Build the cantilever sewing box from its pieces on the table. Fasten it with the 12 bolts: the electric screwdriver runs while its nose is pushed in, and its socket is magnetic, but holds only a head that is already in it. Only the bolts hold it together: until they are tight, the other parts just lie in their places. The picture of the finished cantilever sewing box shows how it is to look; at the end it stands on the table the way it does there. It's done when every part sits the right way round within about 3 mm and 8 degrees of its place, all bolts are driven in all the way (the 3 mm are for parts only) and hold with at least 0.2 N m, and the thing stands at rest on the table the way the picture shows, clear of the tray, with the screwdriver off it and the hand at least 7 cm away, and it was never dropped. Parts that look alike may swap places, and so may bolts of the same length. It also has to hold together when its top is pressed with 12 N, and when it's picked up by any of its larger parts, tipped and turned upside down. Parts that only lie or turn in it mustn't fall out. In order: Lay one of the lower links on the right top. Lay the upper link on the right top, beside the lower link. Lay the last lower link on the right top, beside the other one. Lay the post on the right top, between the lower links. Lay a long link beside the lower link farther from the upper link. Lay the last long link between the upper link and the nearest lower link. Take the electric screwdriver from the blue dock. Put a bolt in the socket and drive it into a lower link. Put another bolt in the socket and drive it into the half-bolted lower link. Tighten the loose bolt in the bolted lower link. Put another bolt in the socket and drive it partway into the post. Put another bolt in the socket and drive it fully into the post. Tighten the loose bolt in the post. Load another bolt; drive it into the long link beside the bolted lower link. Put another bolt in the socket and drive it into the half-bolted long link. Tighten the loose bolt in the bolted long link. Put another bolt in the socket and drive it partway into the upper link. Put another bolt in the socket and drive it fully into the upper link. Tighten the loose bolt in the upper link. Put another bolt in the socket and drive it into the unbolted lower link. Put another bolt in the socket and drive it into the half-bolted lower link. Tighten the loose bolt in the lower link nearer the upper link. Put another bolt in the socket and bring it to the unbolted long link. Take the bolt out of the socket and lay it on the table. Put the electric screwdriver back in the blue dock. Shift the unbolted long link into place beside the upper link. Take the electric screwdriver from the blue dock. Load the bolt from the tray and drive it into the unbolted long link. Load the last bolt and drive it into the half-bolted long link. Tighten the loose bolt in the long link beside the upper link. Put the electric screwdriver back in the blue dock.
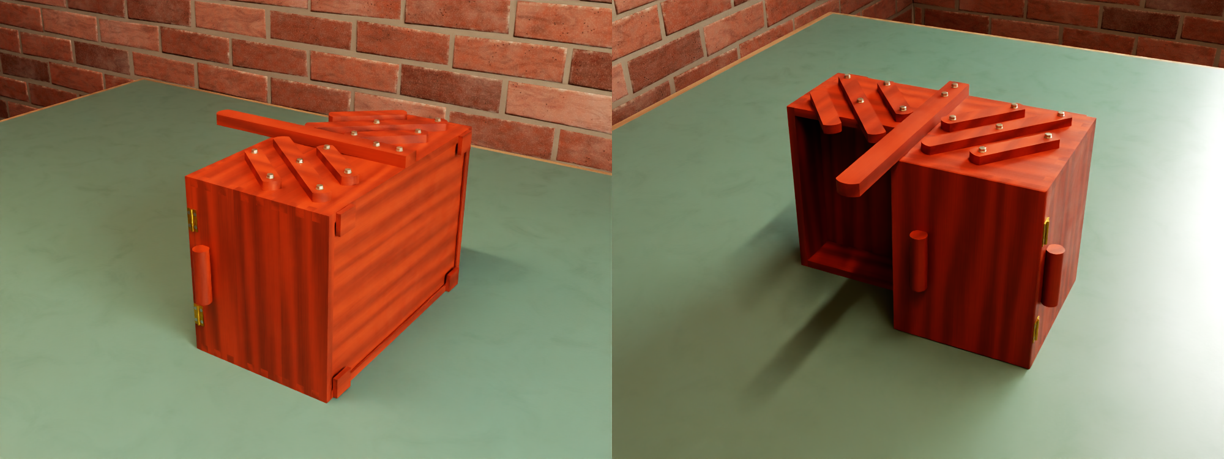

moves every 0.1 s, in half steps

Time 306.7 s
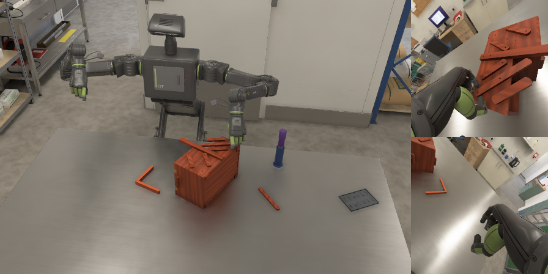C537 R362754667500600500513500401018t517523606i517570608m506544574r490540566l478539560e324757736 L531787623495600500495500600014t517474606i518433607m507456574r490460566l479461559e580757705

L501476502t500501500i499498501
L501450502
L499426506500502500500t500503500i499497500
L494414521499510498500t500502500
L488414539499522498500
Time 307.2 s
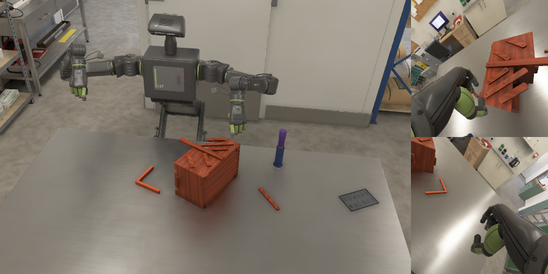C537 R362754667500600500513500401018t517523606i517570608m506544574r490540566l478539560e324757736 L530771626495600499500501600018t517476606i517430608m507456574r490460566l479461559e579754703

L483424561499532496500
L480438573499540496500
L481450571499540496500
L481458562502534496500
L485470548502526496500
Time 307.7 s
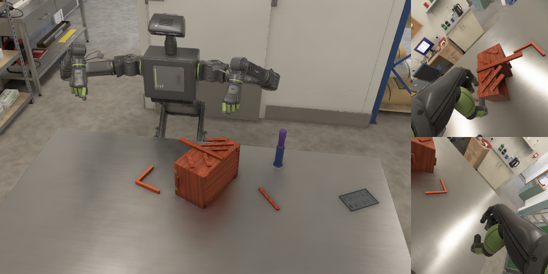C537 R362754667500600500513500401018t517523606i517570608m506544574r490540566l478539560e324757736 L526757642499600499530501595018t517476606i517430607m507456574r490460566l479461559e581751707

L490480532500518497500
L497488515500510500500
hold
hold
hold
L498500501
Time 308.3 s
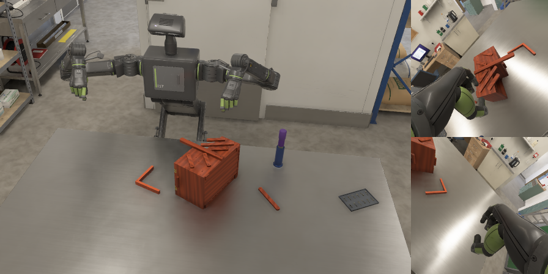C537 R362754667500600500513500401018t517523606i517570608m506544574r490540566l478539560e324757736 L525754646500600500538501592018t517476606i517430607m507456574r490460566l479461559e581750708

hold
hold
hold
B500501500
B500506500
B500513500
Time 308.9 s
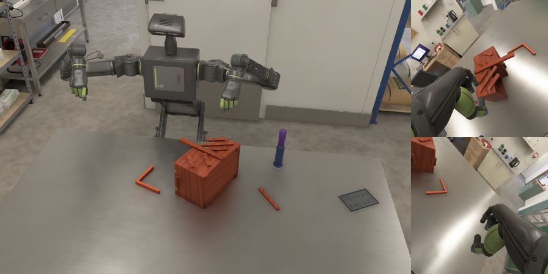C537 R362754667500600500513500401018t517523606i517570608m506544574r490540566l478539560e325757735 L525754646500600500538500592018t517476606i517430607m507456574r490460566l479461559e582751708

B500521500
B500528500
B500534500
B500541500
B500546500
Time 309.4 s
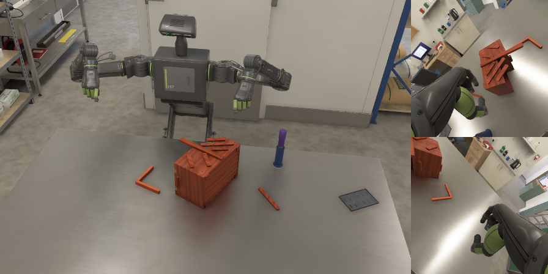C537 R378754665500600500513500401018t517523606i517570608m506544574r490540566l478539560e341756733 L541754644500600500538500593018t517476606i517430607m507456574r490460566l479461559e598751706

B500551500
B500557500
B500560500
B500563501
B500565501
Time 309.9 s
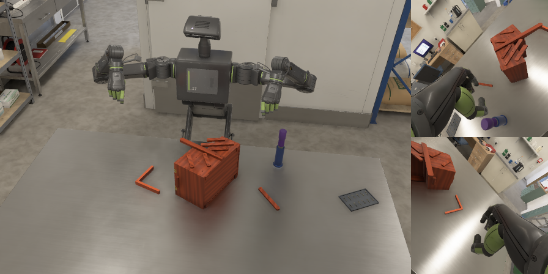C537 R409754660500600500513500401018t517523606i517570608m506544574r490540566l478539560e371757729 L572754640500600500538500593018t517476606i517430607m507456574r490460566l479461559e629751702

B500568500
B500568500
B500569500
B500567500
B500566500
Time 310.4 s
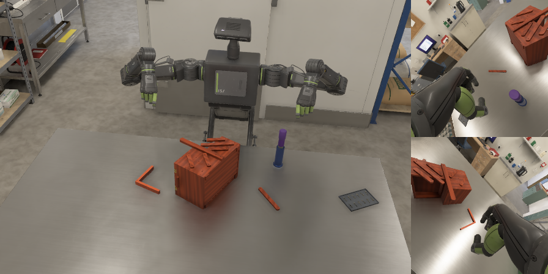C537 R446754656500600500513500401018t517523606i517570608m506544574r490540566l478539560e408757724 L609755635499600500538500593018t517476606i517430607m507456574r490460566l479461559e665751697

B500564500
B500561500
B500558500
B500552501
B500548501
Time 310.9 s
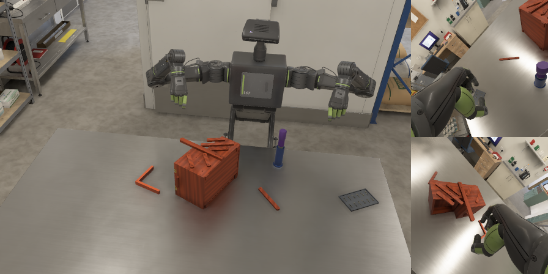C537 R478754651500600500513500401018t517523606i517570608m506544574r490540566l478539560e440757720 L641755631499600500538501593018t517476606i517430607m507456574r490460566l479461559e697751693

B500543500
B500536500
B500529500
B500523500
B500515500
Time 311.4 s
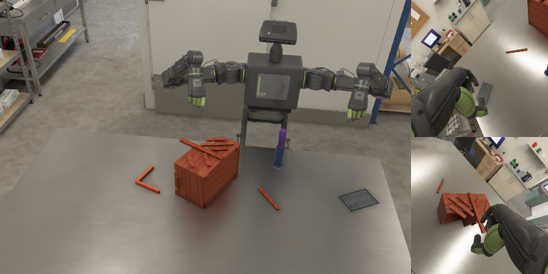C537 R497754649500600500513500401018t517523606i517570608m506544574r490540566l478539560e458757718 L660755628499600500538501593018t517476606i517430607m507456574r490460566l479461559e716750690

B500508500
hold
hold
hold
hold
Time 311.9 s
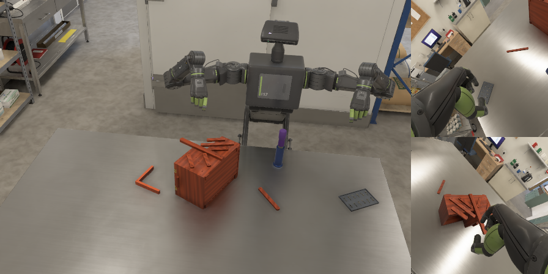C537 R498754649500600500513500401018t517523606i517570608m506544574r490540566l478539560e460757717 L661754628500600500538500593018t517476606i517430607m507456574r490460566l479461559e718751690

hold
hold
hold
hold
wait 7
R506500498500502500500
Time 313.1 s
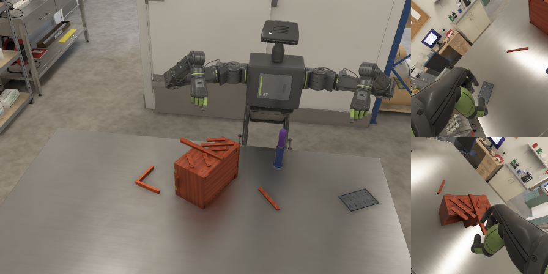C537 R498754649500600500513500401018t517523606i517570608m506544574r490540566l478539560e460757717 L661754628500600500538500593018t517476606i517430607m507456574r490460566l479461559e718751690

R518502490500506500500
R535506479500510500500
R550512466500516500500
R562516456500520500500
R574520449500524500500e534492425
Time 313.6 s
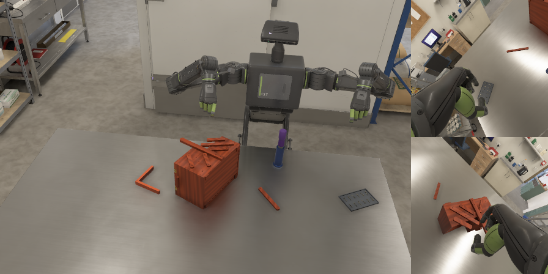C537 R510758640500600500499500400018t517523606i517570608m506544574r490540566l478539560e464757705 L661754628500600500538500593018t517476606i517430607m507456574r490460566l479461559e718751690

R582520445500526500500e540478426 Le500500500
R585522446498526501500e545468429
R583522447498526501500e549466431 Le499504498
R583518447499526498500e558462432
R583520447499528498500e563458435
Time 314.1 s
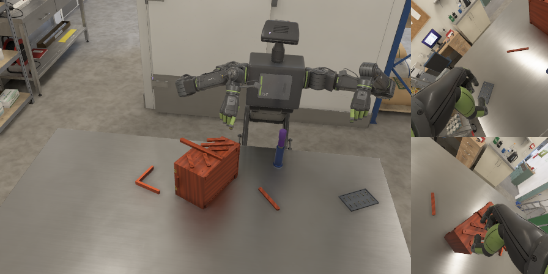C537 R533764624500600501475501403018t517523606i517570608m506544574r490540566l478539560e477748686 L661754628500600500538500593018t517476606i517430607m507456574r490460566l479461559e718750690

R585524446498528501500e573458437
R583520447498526501500e581460441
R582522448499526498500
R579528448499528498500e590476449
R571546451497532500500
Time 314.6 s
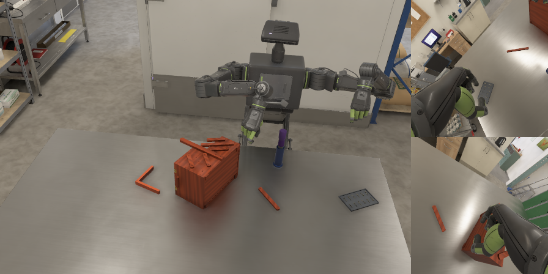C537 R554771610500600501453501412018t517523606i517570608m506544574r490540566l478539560e500740669 L661754628499600500538500593018t517476606i517430607m507456574r490460566l479461559e718751690

R558562463497534500500
R539584478500534500500e563534469
R519596492500534500500
R503598503497532500500
R496600508499530498500
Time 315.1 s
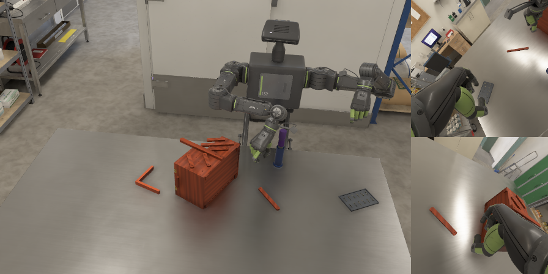C537 R563793604500600500428500431018t517523606i517570608m506544574r490540566l478539560e515749661 L661755628500600500538500593018t517476606i517430607m507456574r490460566l479461559e718750690

R495602509500530500500e519554492
R495600509500530500500
R498594507500526500500
R498584501500522500500
R503566495
